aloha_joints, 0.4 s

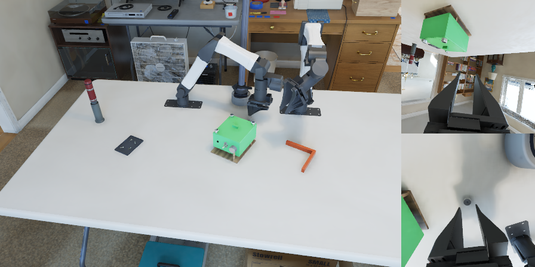R joints 75 32 81 66 90 1, 154 59 44, 1 2 -100, -96 27 -1, 32. L joints -1 -25 121 40 44 -37, 342 200 202, 50 -71 -50, 82 57 0, 32. Camera 1448 96 979, -75 -17 -64, -18 98 -5
[-0.015, -0.436, 2.113, 0.691, 0.768, -0.640, 0.43, 1.316, 0.561, 1.405, 1.152, 1.579, 0.015, 0.43]

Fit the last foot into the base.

[-0.015, -0.436, 2.113, 0.691, 0.768, -0.640, 0.43, 1.318, 0.584, 1.403, 1.154, 1.576, 0.008, 0.43]
